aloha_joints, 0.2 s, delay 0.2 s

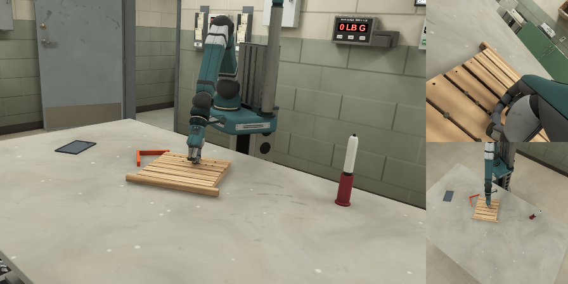R joints -50 31 114 -2 2, 399 436 27, -1 1 -100, 65 76 0, 0, tips 18 40 106, 19 52 108, 7 44 68. Torso joints 508. Base. Camera 905 1599 501, -42 -86 -29, -90 42 6
[-0.881, 0.534, 1.996, -0.037, 0.030, 0.00, 0.018, 0.040, 0.106, 0.019, 0.052, 0.108, 0.007, 0.044, 0.068, 0.508, 0.000, 0.000, 0.000]

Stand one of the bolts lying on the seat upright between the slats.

[-0.881, 0.535, 1.996, -0.037, 0.030, 0.00, 0.019, 0.043, 0.104, 0.020, 0.050, 0.107, 0.007, 0.044, 0.066, 0.508, 0.000, 0.000, 0.000]
